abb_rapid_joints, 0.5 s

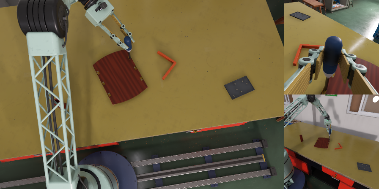R joints 7 53 80 -41 96 -33, 720 -306 201, -67 -58 -47, -65 76 0, 35. Torso joints 25. Base. Camera 107 -308 1235, 30 -3 -95, -14 -99 -1
MoveAbsJ [6.9,53.0,79.8,-40.9,96.5,-33.0], vmax, fine, tool0;
g_MoveTo 35.3;
Set_torso [25.1];
Set_base [0.0,0.0,0.0];

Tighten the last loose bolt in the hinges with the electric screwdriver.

MoveAbsJ [6.9,53.1,80.0,-40.8,96.4,-32.9], vmax, fine, tool0;
g_MoveTo 26.0;
Set_base [0.0,0.1,0.0];
